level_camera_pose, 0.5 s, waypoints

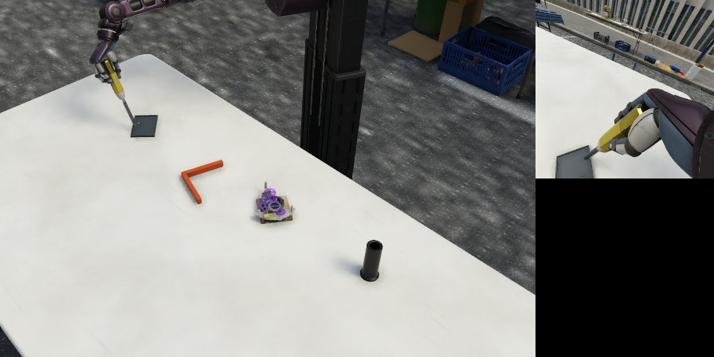R -478 974 1554, 29 91 -28, -67 -1 -74, 21, tips 12 12 104, 20 45 106, 5 47 105, -8 36 47, -18 35 42. Base. Camera 1164, 0 66 75, 100 -1 0
R381744638529591472433499426021t500500500i500500500m500500500r500500500l500500500 B500500500

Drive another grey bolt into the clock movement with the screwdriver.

R383742633518597482458490410006t501513499i498496499m499492496l500499501
